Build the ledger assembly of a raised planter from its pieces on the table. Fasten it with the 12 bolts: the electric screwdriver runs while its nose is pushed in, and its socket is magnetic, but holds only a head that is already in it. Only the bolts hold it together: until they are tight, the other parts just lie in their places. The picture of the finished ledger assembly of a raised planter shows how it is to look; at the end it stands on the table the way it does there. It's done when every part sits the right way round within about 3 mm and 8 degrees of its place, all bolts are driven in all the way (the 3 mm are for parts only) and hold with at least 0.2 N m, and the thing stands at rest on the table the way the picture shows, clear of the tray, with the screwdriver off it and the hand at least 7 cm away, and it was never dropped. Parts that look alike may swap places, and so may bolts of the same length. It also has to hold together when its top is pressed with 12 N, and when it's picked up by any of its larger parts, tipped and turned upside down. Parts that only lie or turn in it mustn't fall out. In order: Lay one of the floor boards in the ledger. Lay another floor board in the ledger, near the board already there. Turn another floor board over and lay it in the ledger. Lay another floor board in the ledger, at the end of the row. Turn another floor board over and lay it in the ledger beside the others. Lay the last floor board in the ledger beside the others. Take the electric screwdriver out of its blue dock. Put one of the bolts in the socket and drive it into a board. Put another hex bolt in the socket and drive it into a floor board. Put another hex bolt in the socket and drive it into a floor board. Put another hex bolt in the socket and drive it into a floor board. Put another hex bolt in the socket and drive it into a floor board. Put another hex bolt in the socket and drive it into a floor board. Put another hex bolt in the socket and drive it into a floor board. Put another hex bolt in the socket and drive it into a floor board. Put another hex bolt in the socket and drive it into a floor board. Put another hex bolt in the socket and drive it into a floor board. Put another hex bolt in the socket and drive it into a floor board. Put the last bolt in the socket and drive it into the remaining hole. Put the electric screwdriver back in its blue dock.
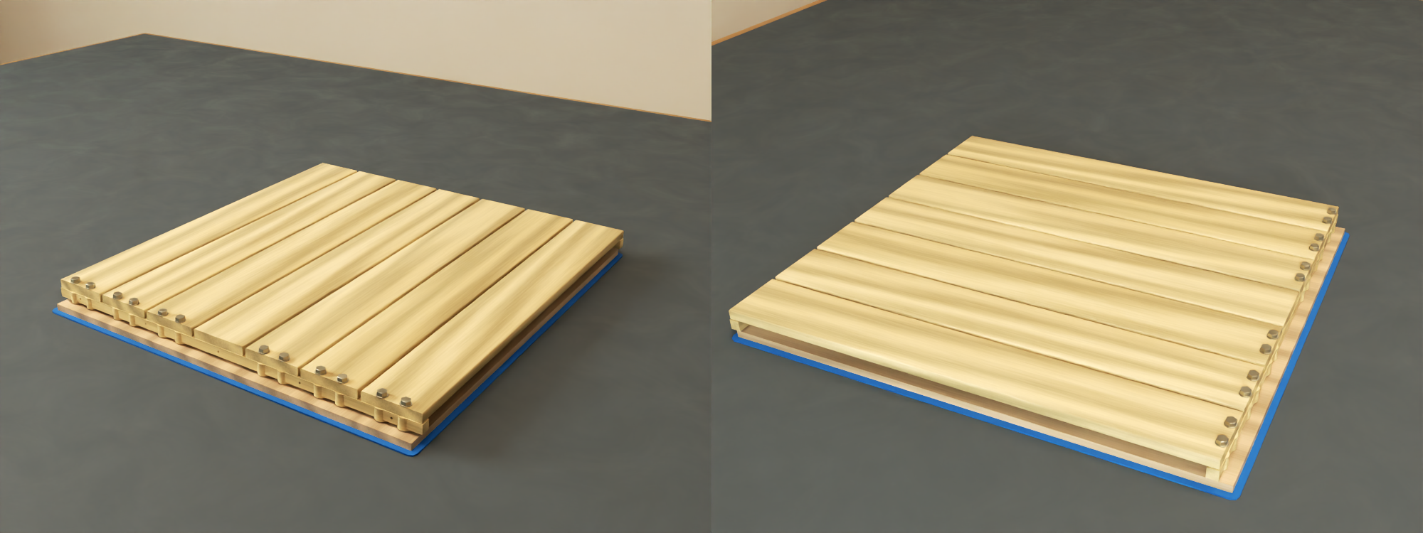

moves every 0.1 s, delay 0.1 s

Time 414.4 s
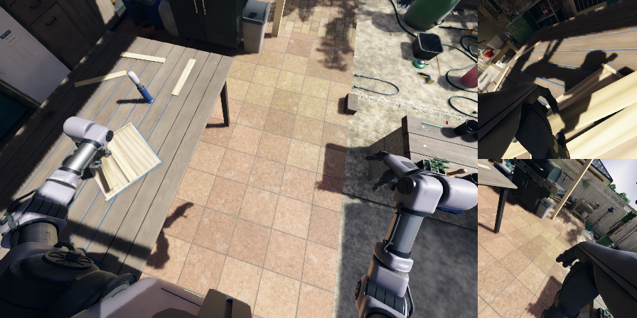C569 R622650295499600500515500599096t515488623i526605624m505606625r484606622l460602603e591637204 L341688318513598511566483573021t515478609i523429609m505455563r488457555l472460551e375618254 E520569

L494526502
L500524501500499501500
L500513500
hold
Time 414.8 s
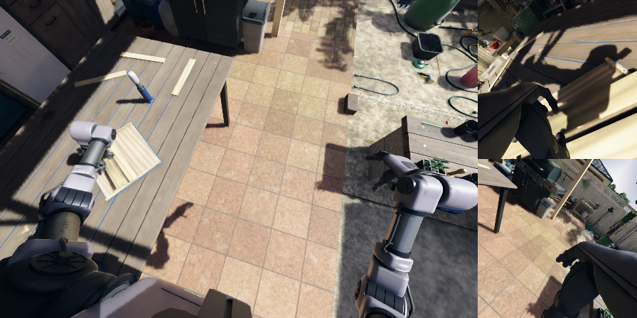C569 R627645295499600500516500599096t515488623i526605624m505606625r484606622l460602603e596632204 L344691319513599511562483577021t515478609i523429609m505455563r488457555l472460551e387617261 E520569

L499499501
hold
hold
hold
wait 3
